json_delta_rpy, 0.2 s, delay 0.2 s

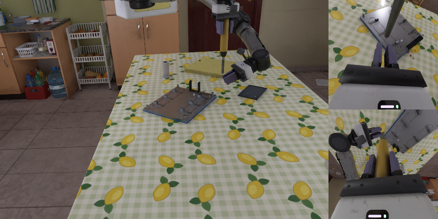R 555 101 338, 0 0 -100, -21 -98 0, 31. L 561 124 121, -24 -88 -40, -97 26 1, 11. Base. Camera 1434 -613 571, -80 38 -47, 46 89 -6

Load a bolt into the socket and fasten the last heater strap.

{"right": {"position": {"x": -11.1, "y": -24.5, "z": -9.1}, "grip": 0.00}, "left": {"position": {"x": -7.4, "y": 13.9, "z": 3.5}, "rotation": {"roll": 5.3, "pitch": -5.0, "yaw": -2.3}}}
